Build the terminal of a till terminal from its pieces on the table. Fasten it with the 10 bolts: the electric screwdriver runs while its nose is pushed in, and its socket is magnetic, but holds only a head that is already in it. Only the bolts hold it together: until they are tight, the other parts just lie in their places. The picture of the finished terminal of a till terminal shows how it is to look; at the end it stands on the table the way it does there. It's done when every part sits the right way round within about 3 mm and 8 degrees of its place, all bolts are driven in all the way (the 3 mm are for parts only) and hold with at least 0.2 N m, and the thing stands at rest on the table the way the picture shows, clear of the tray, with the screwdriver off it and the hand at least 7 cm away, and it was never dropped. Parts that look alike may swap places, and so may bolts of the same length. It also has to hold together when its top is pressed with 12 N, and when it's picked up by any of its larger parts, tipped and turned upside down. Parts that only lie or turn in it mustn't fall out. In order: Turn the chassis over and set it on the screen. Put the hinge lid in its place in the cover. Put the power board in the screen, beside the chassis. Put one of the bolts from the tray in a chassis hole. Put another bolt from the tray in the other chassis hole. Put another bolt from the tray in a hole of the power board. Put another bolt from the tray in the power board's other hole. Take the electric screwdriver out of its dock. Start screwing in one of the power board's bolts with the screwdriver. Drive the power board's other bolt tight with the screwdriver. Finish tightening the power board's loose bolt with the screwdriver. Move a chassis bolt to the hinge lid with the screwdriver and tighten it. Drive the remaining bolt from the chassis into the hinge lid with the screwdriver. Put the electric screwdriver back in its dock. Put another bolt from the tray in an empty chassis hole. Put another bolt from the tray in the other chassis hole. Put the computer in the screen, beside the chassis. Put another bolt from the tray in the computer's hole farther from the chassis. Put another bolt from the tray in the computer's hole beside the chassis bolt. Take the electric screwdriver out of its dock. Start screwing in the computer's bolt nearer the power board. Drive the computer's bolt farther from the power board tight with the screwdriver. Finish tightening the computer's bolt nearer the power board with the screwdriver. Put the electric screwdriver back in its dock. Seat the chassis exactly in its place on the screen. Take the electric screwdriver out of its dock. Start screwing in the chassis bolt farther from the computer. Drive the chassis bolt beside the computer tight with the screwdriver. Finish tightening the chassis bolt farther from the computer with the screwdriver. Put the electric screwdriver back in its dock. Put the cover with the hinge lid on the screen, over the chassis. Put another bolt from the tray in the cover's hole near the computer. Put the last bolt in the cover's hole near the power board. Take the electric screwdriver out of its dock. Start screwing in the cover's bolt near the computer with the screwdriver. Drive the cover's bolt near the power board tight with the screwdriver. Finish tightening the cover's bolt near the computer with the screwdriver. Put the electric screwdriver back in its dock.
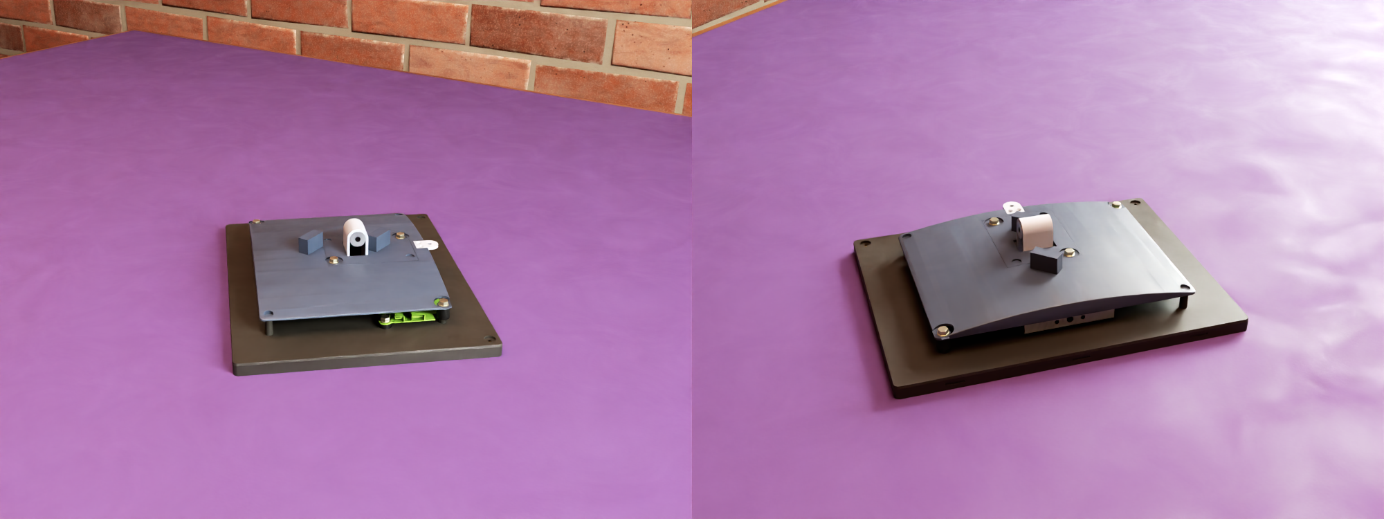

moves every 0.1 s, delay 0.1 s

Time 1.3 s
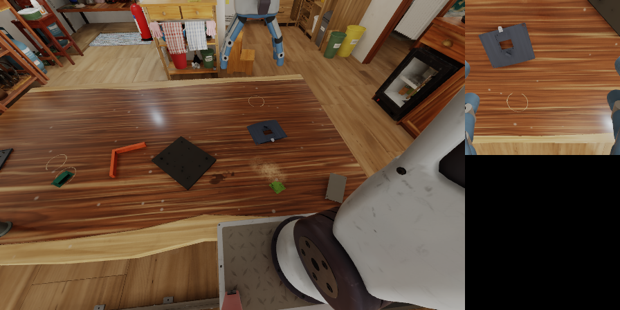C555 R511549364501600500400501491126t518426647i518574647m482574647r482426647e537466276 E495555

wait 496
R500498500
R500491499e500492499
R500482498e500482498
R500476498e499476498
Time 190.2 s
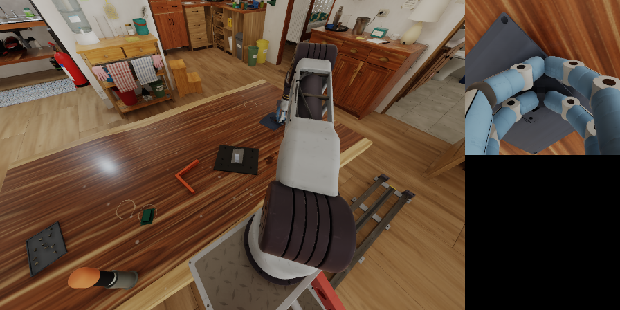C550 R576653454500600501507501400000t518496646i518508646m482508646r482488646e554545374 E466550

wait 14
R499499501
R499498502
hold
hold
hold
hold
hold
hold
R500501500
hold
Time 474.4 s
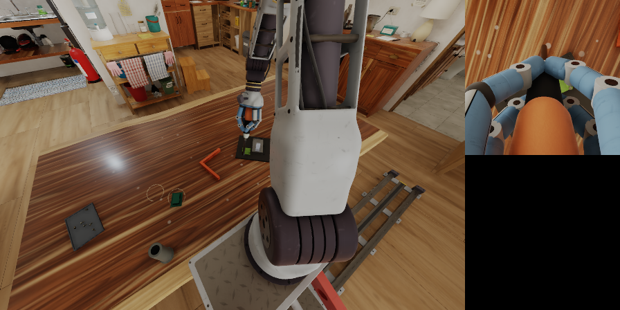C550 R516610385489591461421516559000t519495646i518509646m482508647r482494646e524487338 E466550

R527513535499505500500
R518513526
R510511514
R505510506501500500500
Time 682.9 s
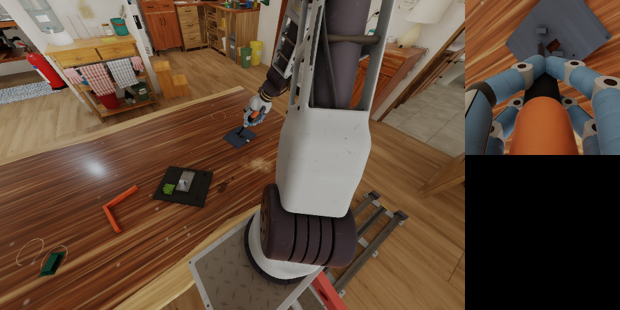C550 R519619407464591518593535507000t520497645i518508646m482506645r482494646e535487338 E466550

R498487498
R490482491499499500500
R481481483499498500500
R472485478497496500500
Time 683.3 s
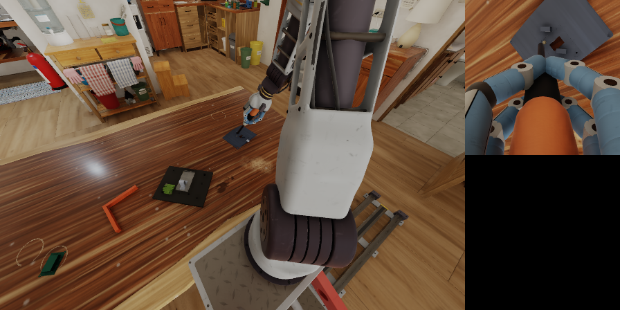C550 R516613405464592517593535508000t520497645i518508646m482506645r482494646e532483332 E466550

R467491477495493501500
R464494478493489500500
R462496479491487499500
R458497480489485497500
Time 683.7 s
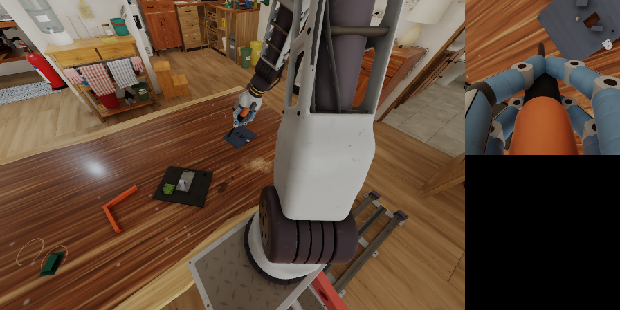C550 R502610395463593506592536516000t520497645i518508646m482506645r482494646e526481329 E466550

R455498481489484495500
R452498482490485493500
R450498481491485491500
R448497478492485490500
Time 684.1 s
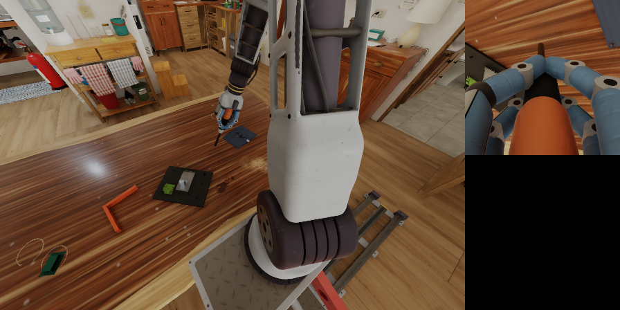C550 R483609387472595484590532531000t520497645i518508646m482506645r482494646e513484332 E466550

R447496474493486489500
R446496472495488489500
R447498470497490489500
R450500467498492491500
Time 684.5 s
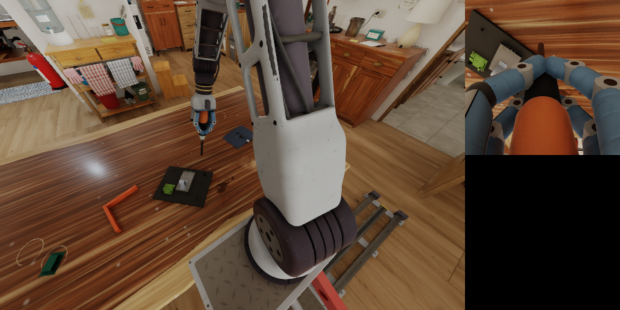C550 R461608376492596472587521546000t520497645i518508646m482506645r482494646e497486329 E466550

R455502467499495494500
R466506472500497497500
R477509480
R489510489
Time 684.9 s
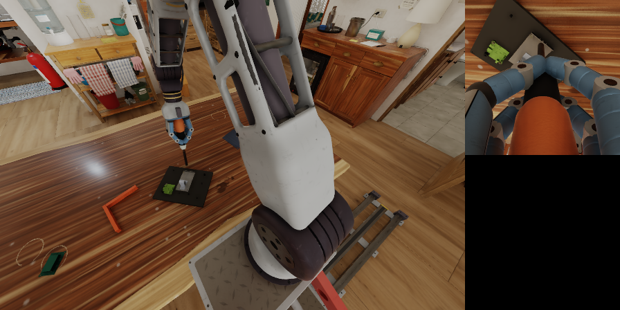C550 R446610364502596471585514551000t520497645i518508646m482506645r482494646e488487326 E466550

R496509496
hold
R500501500
hold
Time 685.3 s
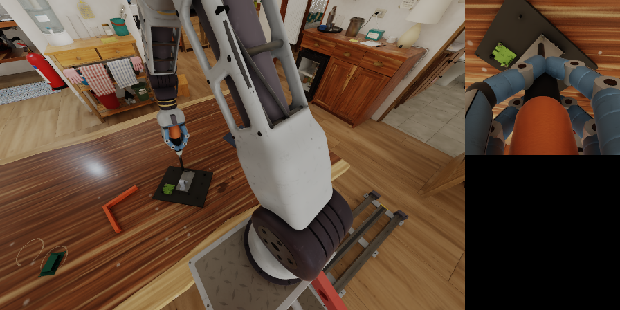C550 R443614361502596471585514552000t520497645i518508646m482506645r482494646e486489326 E466550

hold
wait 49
R501499501499500501500
R502499503498501502500
R504499506497501503500
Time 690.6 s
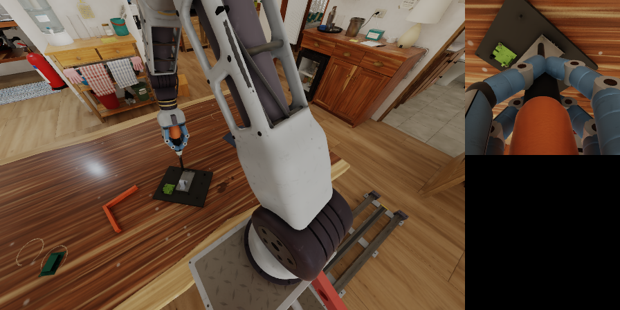C550 R443614361501596470584515551000t520497645i518508646m482506645r482494646e486489327 E466550

R505499508496501505500
R505500509495502505500
R504500508496502504500
R503499505497501503500
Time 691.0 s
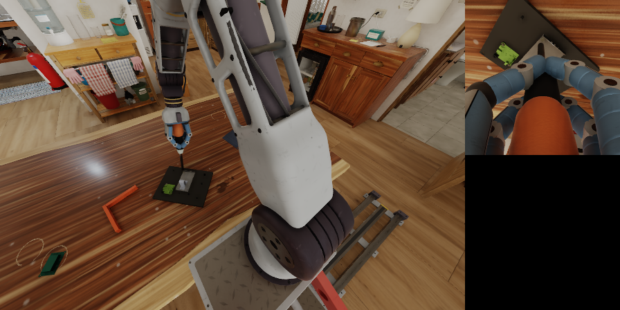C550 R445614364494593465584523548000t520497645i518508646m482506645r482494646e489491331 E466550

hold
hold
hold
R500500500
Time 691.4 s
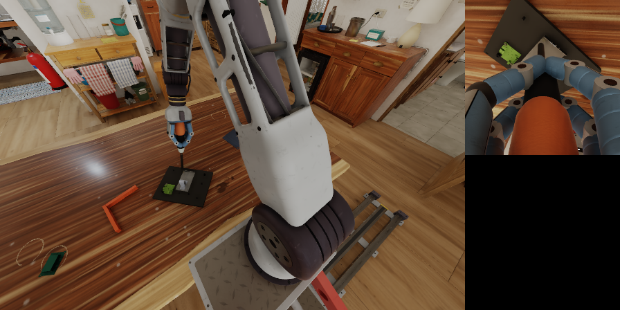C550 R445614365492593463584526547000t520497645i518508646m482506645r482494646e489491331 E466550

hold
R500500499
R500502500
R499505500
R500507500e499508501
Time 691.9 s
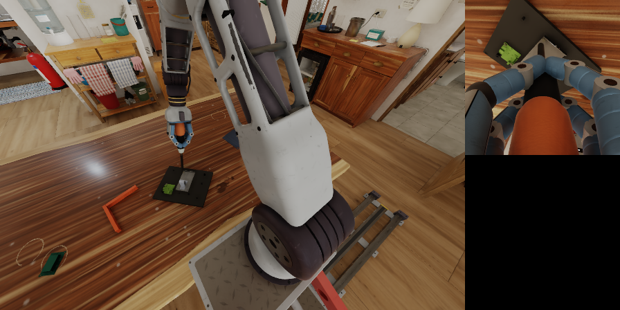C550 R445615365492593463584526547000t520497645i518508646m482506645r482494646e489491332 E466550

R500506500
R501505500
hold
hold
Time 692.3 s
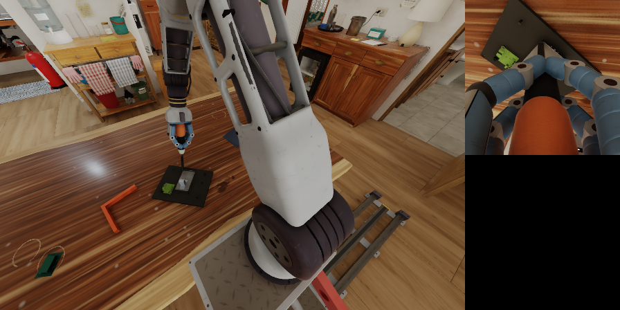C550 R446614364492593463584526547000t520497645i518508646m482506645r482494646e489491331 E466550

hold
hold
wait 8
R501499501
R502499501499501501500
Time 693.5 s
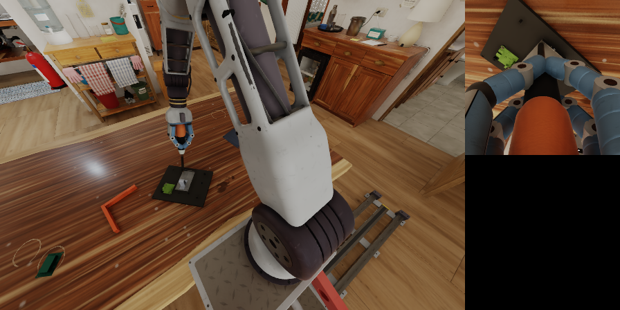C550 R446615364492593463584526547000t520497645i518508646m482506645r482494646e489491331 E466550

R502499501
hold
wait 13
R500500500
R500501501
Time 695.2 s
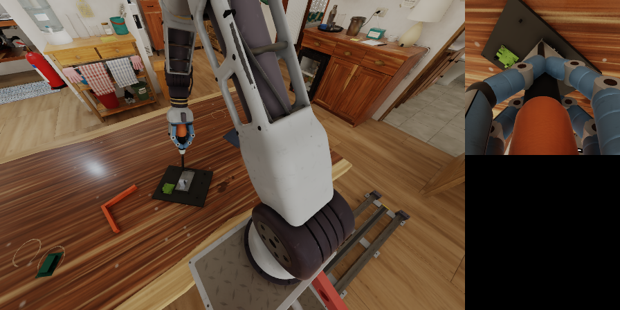C550 R446615364491592462584527546000t520497645i518508646m482506645r482494646e490491332 E466550

R500502500
hold
hold
hold
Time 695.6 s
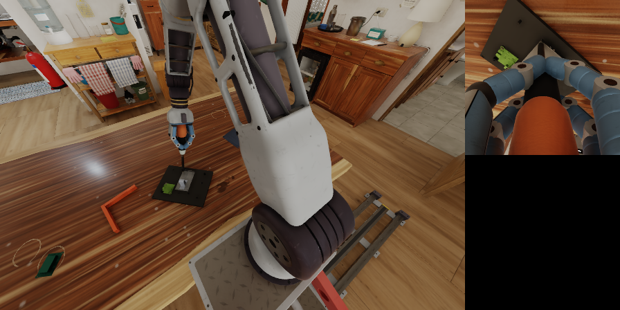C550 R446616364491592462584527546000t520497645i518508646m482506645r482494646e489491332 E466550

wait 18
R500501501
R500503501
R500502500
hold
hold
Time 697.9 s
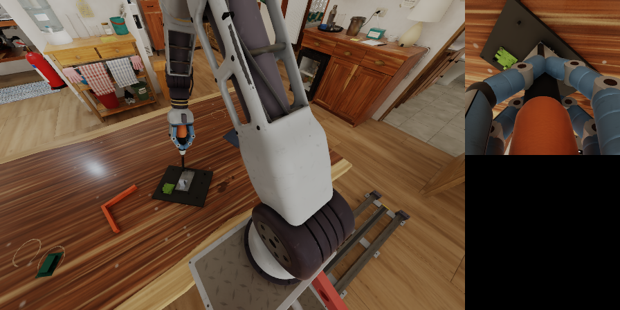C550 R446616365491592462584527546000t520497645i518508646m482506645r482494646e489492333 E466550

hold
hold
hold
hold
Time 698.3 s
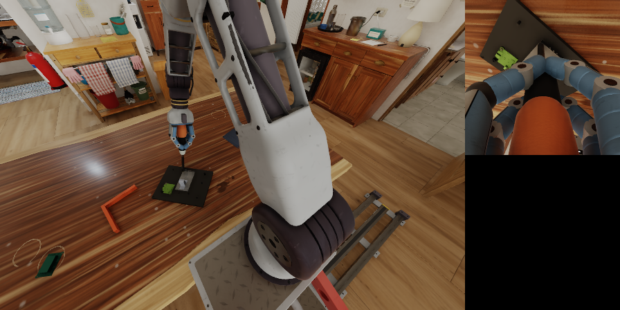C550 R446616364491592462584527546000t520497645i518508646m482506645r482494646e489492333 E466550

hold
hold
hold
hold
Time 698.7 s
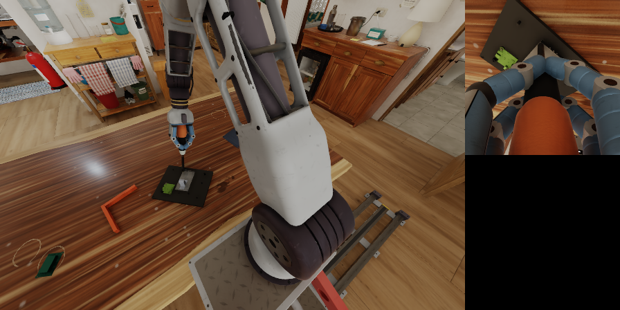C550 R446616364491592462584527546000t520497645i518508646m482506645r482494646e489492333 E466550

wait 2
R500501499
R500501498501500500500
R499501497502500499500
R499500495503500499500
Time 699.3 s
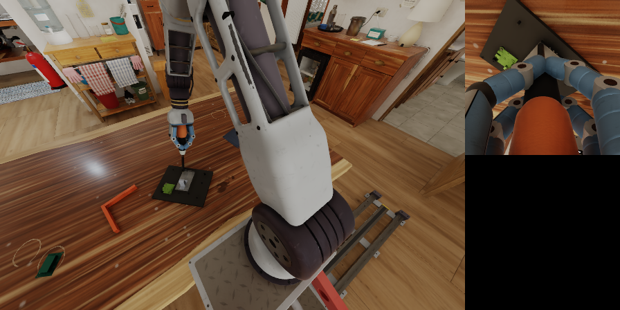C550 R446616364491592463584527546000t520497645i518508646m482506645r482494646e489491332 E466550

R498499493505500498500
R498498492506500498500
R497499491506500498500
R497499490507500498500
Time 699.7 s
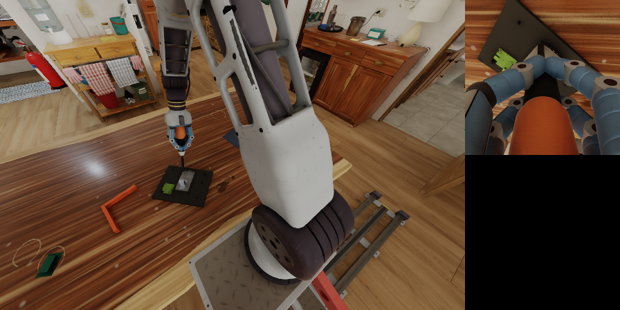C550 R446615362493595470585522548000t520497645i518508646m482506645r482494646e489488327 E466550

R497498489508500498500
R497498489508500498500
R497498489508500497500
R496498489508500497500
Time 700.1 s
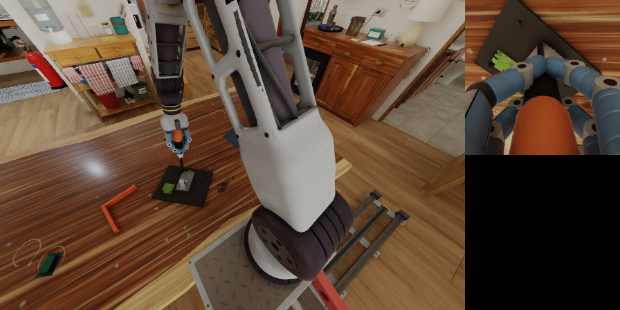C550 R444615358496598480586514550000t520497645i518508646m482506645r482494646e489484320 E466550

R496498489508500497500
R497499490508500498500
R497499490507500498500
R497498491506500498500
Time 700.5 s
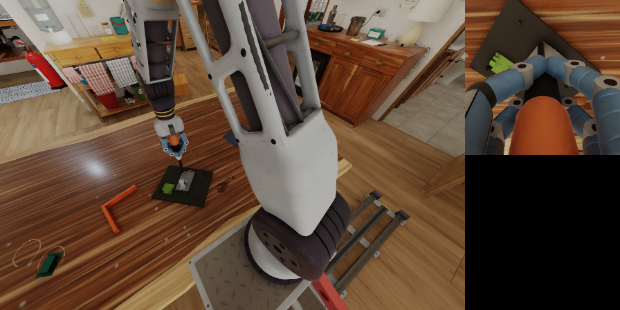C550 R443614354499600491586505551000t520498645i518509646m482506645r482494646e488481314 E466550

R497498493505500499500
R498498494504500499500
R499499496503500499500
R499499498502500499500
